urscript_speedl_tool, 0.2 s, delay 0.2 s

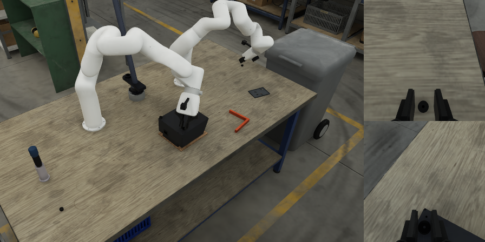R 25 1014 1160, -21 77 -61, -95 0 33, 16. L 449 1117 1979, -41 76 50, 77 -1 64, 26. Camera 1172, 1 65 76, 100 -1 0

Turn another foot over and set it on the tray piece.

speedl(in_tool([0.004, 0.013, 0.047, 0.00, 0.00, 0.00]), a=5) # right
rq_move(225) # right
speedl(in_tool([-0.047, 0.000, 0.043, 0.00, 0.00, 0.00]), a=5) # left
rq_move(182) # left
